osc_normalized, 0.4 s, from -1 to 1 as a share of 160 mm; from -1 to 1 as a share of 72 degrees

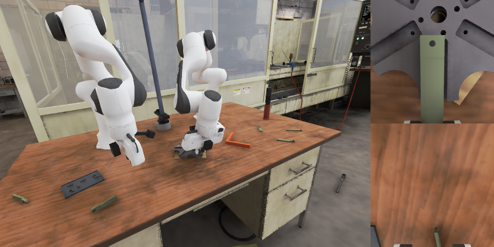R 550 -329 140, -11 6 -99, 98 17 -10, 34. L 518 -11 59, -25 -7 -96, -2 100 -7, 17. Camera 1143 -393 473, -84 42 -35, 47 88 -6

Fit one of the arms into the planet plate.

[0.053, -0.492, -0.254, -0.190, -0.122, 0.104, 0.15, 0.003, -0.002, -0.014, 0.000, 0.000, 0.000, 0.99]
